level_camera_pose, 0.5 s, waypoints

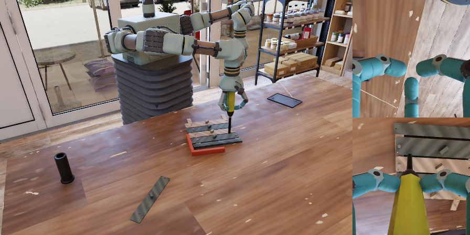R 194 525 975, 0 100 -1, -95 1 30, 25, tips 0 -22 132, 18 9 131, -15 11 130. L 302 481 1371, 0 100 -1, -93 0 35, 15, tips 0 15 132, 13 -8 133, -14 -8 133. Base. Camera 654, -2 49 87, 100 5 0
R549631494500600499405501530025t500500500i500500500m500500500 L575620593500600499407500535015t500500500i500500500m500500500 B500500500

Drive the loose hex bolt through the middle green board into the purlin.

R548632494500600499405500530010t500509495i490492492m510494492 L575620593500600499406500535015
